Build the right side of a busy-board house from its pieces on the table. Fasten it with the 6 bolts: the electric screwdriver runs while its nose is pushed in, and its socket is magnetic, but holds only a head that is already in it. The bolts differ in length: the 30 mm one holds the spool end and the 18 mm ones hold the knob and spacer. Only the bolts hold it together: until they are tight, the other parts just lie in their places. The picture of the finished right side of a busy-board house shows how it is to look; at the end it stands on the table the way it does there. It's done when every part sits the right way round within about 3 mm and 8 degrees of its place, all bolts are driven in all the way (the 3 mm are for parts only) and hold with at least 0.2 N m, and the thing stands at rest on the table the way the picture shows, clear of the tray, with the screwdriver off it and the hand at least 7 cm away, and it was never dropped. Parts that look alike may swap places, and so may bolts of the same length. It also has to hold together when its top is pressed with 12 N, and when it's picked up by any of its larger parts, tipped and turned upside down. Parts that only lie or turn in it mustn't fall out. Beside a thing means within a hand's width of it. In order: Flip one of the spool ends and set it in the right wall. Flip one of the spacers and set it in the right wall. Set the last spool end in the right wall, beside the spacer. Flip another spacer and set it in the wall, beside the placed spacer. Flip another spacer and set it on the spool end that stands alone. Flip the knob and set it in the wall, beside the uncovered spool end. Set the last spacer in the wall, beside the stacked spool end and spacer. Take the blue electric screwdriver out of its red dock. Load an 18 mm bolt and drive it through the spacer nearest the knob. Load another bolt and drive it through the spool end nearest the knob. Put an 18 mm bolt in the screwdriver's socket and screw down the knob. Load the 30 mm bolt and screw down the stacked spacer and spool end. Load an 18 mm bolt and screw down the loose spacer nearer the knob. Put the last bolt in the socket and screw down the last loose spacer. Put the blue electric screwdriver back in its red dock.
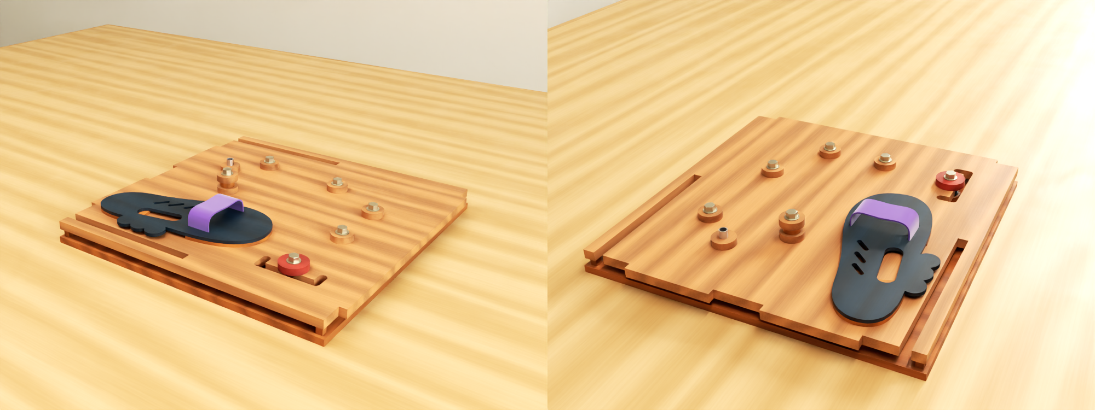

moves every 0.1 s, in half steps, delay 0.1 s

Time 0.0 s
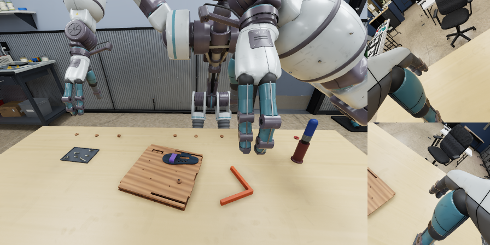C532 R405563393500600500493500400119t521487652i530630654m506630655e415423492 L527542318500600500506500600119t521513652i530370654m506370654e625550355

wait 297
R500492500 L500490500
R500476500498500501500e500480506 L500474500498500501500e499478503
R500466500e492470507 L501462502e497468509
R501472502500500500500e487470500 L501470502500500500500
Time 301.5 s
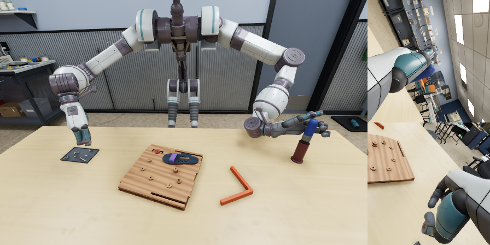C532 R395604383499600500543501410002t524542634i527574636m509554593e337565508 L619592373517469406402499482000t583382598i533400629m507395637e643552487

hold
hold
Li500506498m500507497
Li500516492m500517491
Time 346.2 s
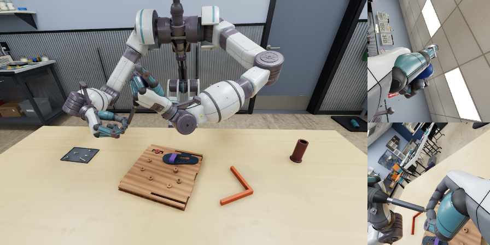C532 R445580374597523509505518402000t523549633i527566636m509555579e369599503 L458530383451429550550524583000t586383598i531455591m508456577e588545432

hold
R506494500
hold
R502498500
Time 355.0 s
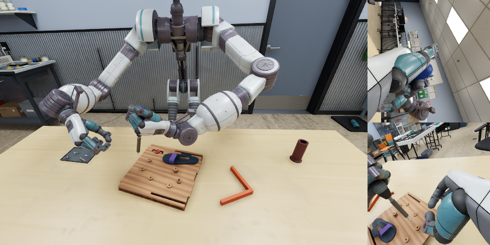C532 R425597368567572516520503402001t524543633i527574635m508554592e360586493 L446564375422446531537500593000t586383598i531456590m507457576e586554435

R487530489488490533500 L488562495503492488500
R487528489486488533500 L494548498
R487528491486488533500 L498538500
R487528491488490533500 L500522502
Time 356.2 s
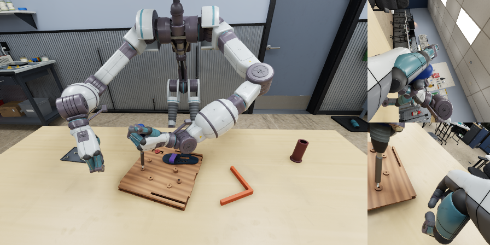C532 R414620361502600501543500410001t524543633i527574635m508554593e358579487 L444577374418450527534497594000t586383598i531456590m507457576e583559436

R498532500
R500520500
R500506500
hold
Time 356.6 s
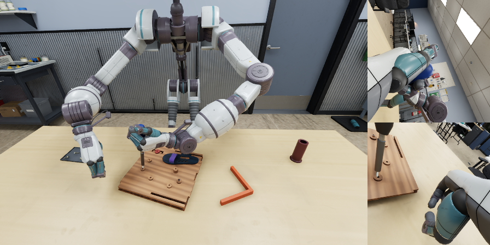C532 R414624361500600500544500410001t524543633i527574635m508554593e359580488 L444577374418450528534497594000t586383598i531456590m507457576e583559436

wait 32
L498500498
hold
L496500500
L496500500
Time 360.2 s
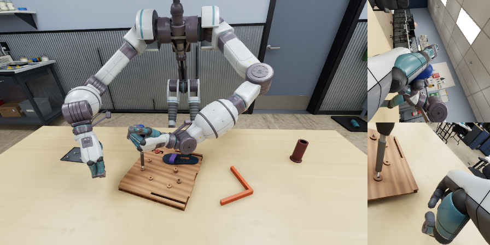C532 R414624361500600500543500410001t524543633i527574635m508554593e359580488 L444577373418450528534497594000t586383598i531456590m507457576e582559436

L498500500
L500500500
L500502500
hold
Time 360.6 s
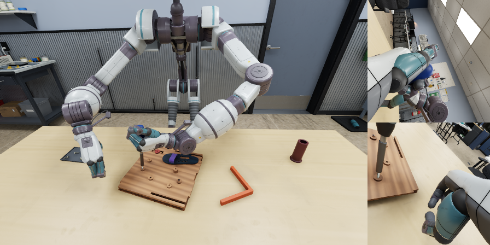C532 R414624361500600500543500410001t524543633i527574635m508554593e359580488 L444578373418450528534497594000t586383598i531456590m507457576e582559436

L500502500
hold
hold
L502500500
hold
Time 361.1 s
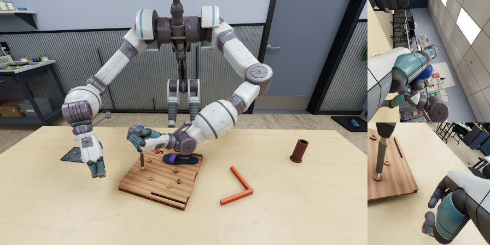C532 R414624361500600500543500410001t524543633i527574635m508554593e359580488 L444578373418450528534497594000t586383598i531456590m507457576e582559436

hold
L502498498
hold
L502500500
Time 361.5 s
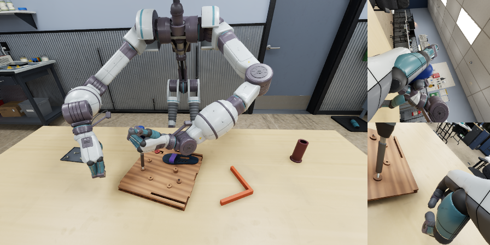C532 R414624361500600500543500410001t524543633i527574635m508554593e359580488 L444578373418450527534497594000t586383598i531456590m507457576e582559436

hold
L498502500
L498502500
L498502502
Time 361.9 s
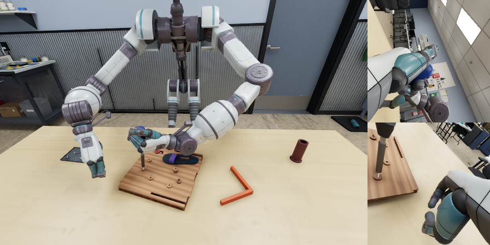C532 R414624361500600500543500410001t524543633i527574635m508554593e359580488 L444579373418450527534497594000t586383598i531456590m507457576e582560436

L498502502
hold
L498500500
hold
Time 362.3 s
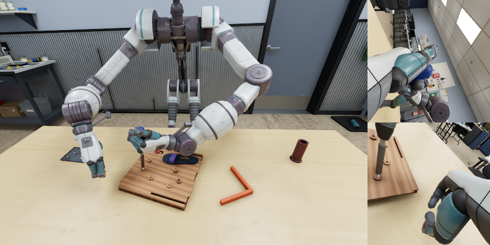C532 R414624361500600500543500410001t524543633i527574635m508554593e359580488 L444580373418450527534497594000t586383598i531456590m507457576e582560436

L500500502
hold
hold
hold
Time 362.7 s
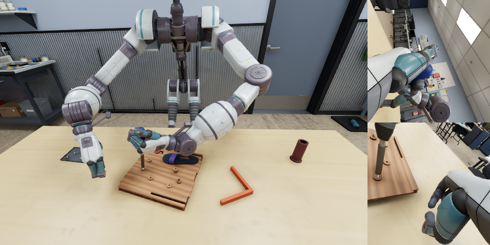C532 R414624361500600500543500410001t524543633i527574635m508554593e359580488 L444580373418450527534497594000t586383598i531456590m507457576e582560436

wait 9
L498502500
L498504498
Le494496494
L498500500
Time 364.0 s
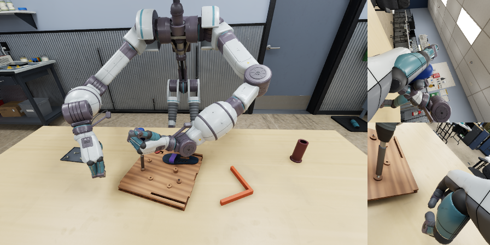C532 R414624361500600500543500410001t524543633i527574635m508554593e359580488 L444581373418450528534497594000t586383598i531456590m507457576e581560436

L498500500
L500502500
L502500500
L504502500
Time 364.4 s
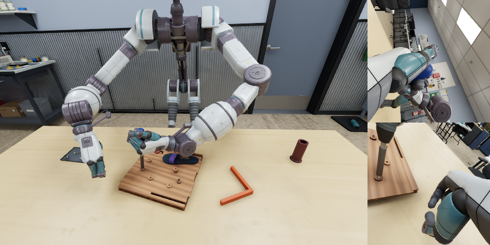C532 R414624361500600500543500410001t524543633i527574635m508554593e359580488 L443581373418450528534497594000t586383598i531456590m507457576e581560436

hold
L502500498
L502500498
hold
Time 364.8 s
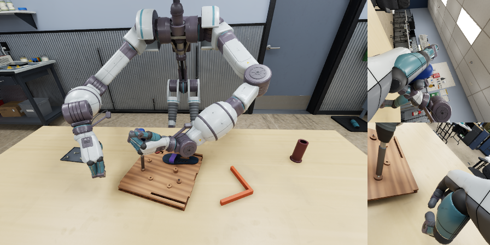C532 R414624361500600500543500410001t524543633i527574635m508554593e359580488 L444581373418450527534497594000t586383598i531456590m507457576e581560436

L498500502498500496500
L492502505498500494500
L490502505496500494500
L490502507495500492500
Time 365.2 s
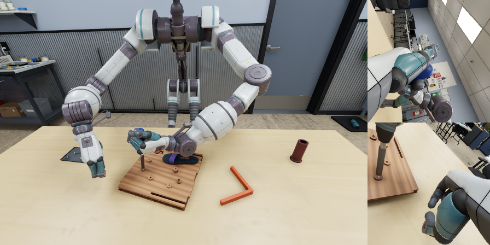C532 R414624361500600500543500410001t524543633i527574635m508554593e359580488 L443581374417452528534497594000t586383598i531456590m507457576e581560436

L492502505497500492500
L492502505498500494500
L492502505498500494500i500500493
L490502503498500494500e498490494
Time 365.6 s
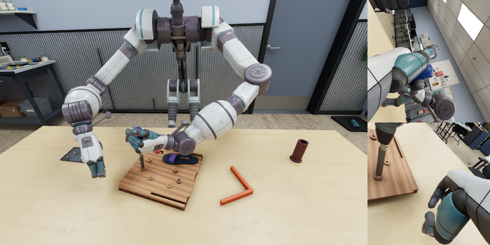C532 R414624361500600500543500410001t524543633i527574635m508554593e359580488 L441582375415456529533498594000t586383598i531456590m507457576e581559436

L490502503498500494500
L490502505498500494500
L492502505498500494500
L492502507498500494500
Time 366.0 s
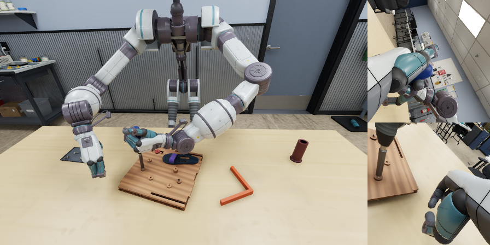C532 R414624361500600500543500410001t524543633i527574635m508554593e359580488 L438582376413460530533498594000t586383598i531456590m507457576e581558435

L490502507498500494500
L490502505498500494500
L492502505498500496500
hold
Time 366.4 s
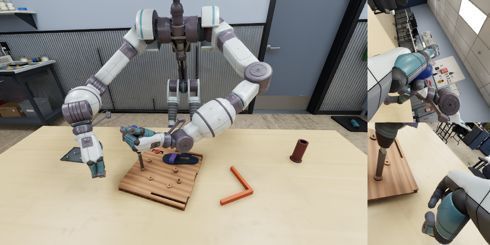C532 R414624361500600500543500410001t524543633i527574635m508554593e359580488 L437583377412464531533499594000t586383598i531456590m507457576e580557434

L500500500
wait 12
L500504500
L498506500
L498508502
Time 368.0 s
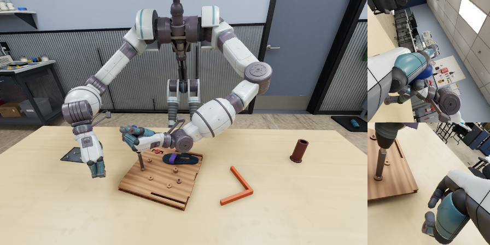C532 R414624361500600500543500410001t524543633i527574635m508554593e359580488 L436583377412464531533499594000t586383598i531456590m507457576e580558434

L498508502
L500508500
L500508500
hold
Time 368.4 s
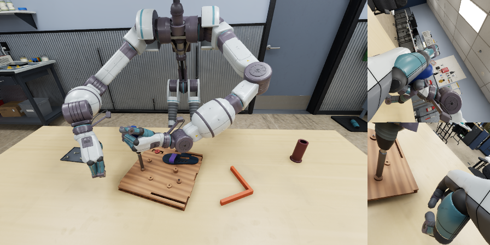C532 R414624361500600500543500410001t524543633i527574635m508554593e359580488 L436584377412465531533499594000t586383598i531456590m507457576e580558434

hold
hold
hold
Le506548526
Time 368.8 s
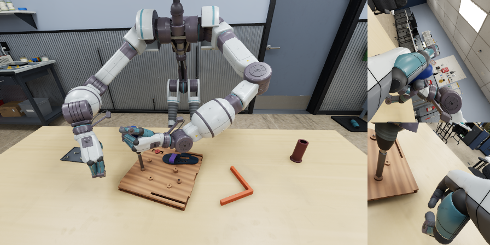C532 R414624361500600500543500410001t524543633i527574635m508554593e359580488 L436584377412465531533500594000t586383598i531456590m507457576e580558434

L502508498
Lm500497494
L500506500
L500510500
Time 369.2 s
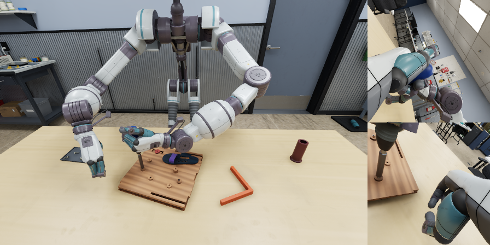C532 R414624361500600500543500410001t524543633i527574635m508554593e359580488 L436584377412465531533500594000t586383598i531457590m508457575e581563437

hold
L502508500
L502510500
hold
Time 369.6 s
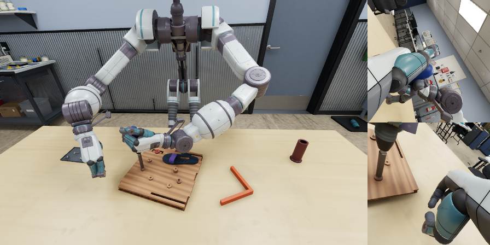C532 R414624361500600500543500410001t524543633i527574635m508554593e359580488 L436584377412465531533500594000t586383598i531456590m508457575e581563438

hold
hold
hold
L502510500
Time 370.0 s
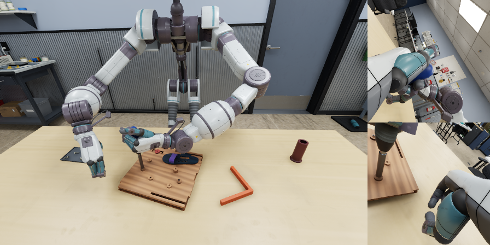C532 R414624361500600500543500410001t524543633i527574635m508554593e359580488 L436584377412465531533500594000t586383598i531456590m508458575e581563438

hold
hold
hold
L500510498
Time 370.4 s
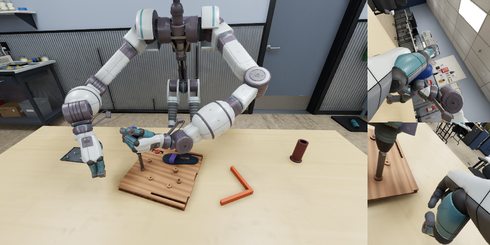C532 R414624361500600500543500410001t524543633i527574635m508554593e359580488 L436585377412465531533500594000t586383598i531456590m508458575e581563438

hold
hold
hold
hold
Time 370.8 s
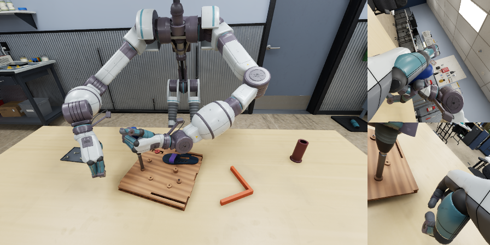C532 R414624361500600500543500410001t524543633i527574635m508554593e359580488 L436585377411466531533500594000t586383598i531457590m508458575e581564438

L502510500
hold
Li500500493
hold
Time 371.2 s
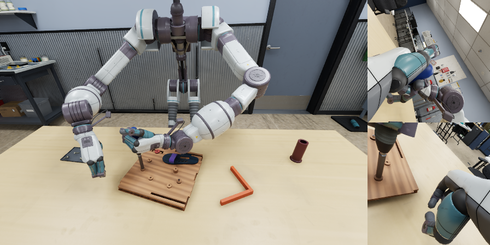C532 R414624361500600500543500410001t524543633i527574635m508554593e359580488 L436585377411466531533500594000t586383598i531457590m508458575e581564438

L502510498
hold
hold
hold
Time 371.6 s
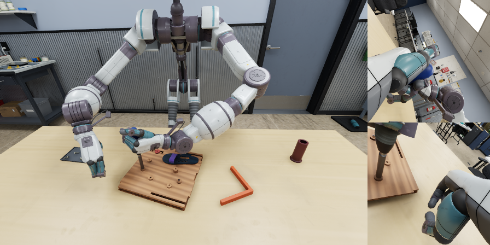C532 R414624361500600500543500410001t524543633i527574635m508554593e359580488 L436585377411465531533500594000t586383598i531457590m508458575e581564438

L502510500
hold
hold
L502510498
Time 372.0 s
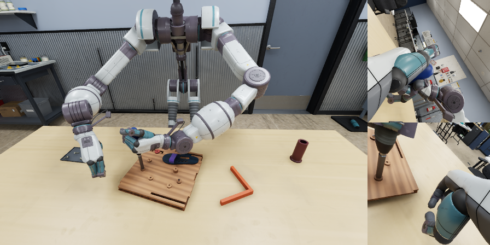C532 R414624361500600500543500410001t524543633i527574635m508554593e359580488 L436586377412466531533500594000t586383598i531457590m508458575e581564438

hold
hold
hold
L502510500
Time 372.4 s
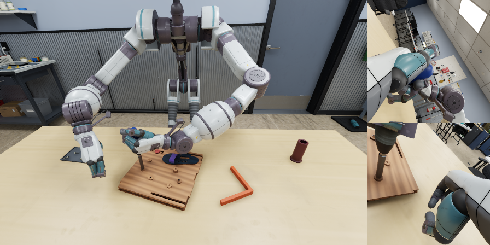C532 R414624361500600500543500410001t524543633i527574635m508554593e359580488 L436586377411465531533500594000t586383598i531457590m508458575e580564438

hold
hold
hold
hold
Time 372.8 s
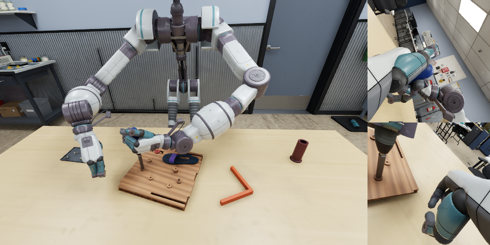C532 R414624361500600500543500410001t524543633i527574635m508554593e359580488 L436586377411466531533500594000t586383598i531457590m508458575e580564438

hold
hold
hold
hold
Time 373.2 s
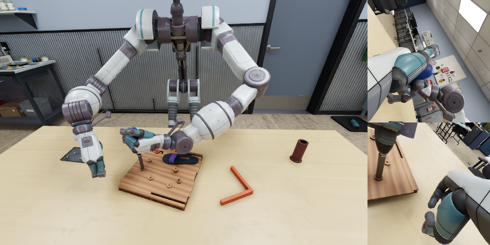C532 R414624361500600500543500410001t524543633i527574635m508554593e359580488 L436586377411466531533500594000t586383598i531457590m508458575e580564438

hold
hold
hold
hold
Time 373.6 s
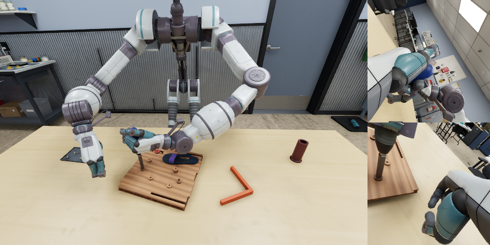C532 R414624361500600500543500410001t524543633i527574635m508554593e359580488 L436586377411466531533500594000t586383598i531457590m508458575e580564438

hold
hold
hold
hold
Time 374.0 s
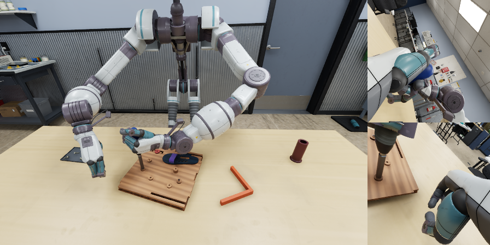C532 R414624361500600500543500410001t524543633i527574635m508554593e359580488 L436586377411466531533500594000t586383598i531457590m508458575e580564438

hold
hold
hold
hold
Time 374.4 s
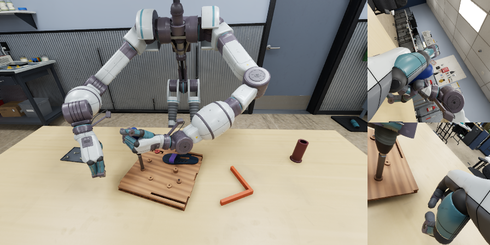C532 R414624361500600500543500410001t524543633i527574635m508554593e359580488 L436586377411466531533500594000t586383598i531457590m508458575e580564438

hold
hold
hold
hold
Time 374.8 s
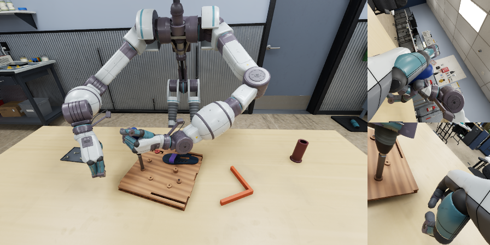C532 R414624361500600500543500410001t524543633i527574635m508554593e359580488 L436586377411466531533500594000t586383598i531457590m508458575e580564438

hold
hold
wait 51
R500496500 L502510498
R498480500
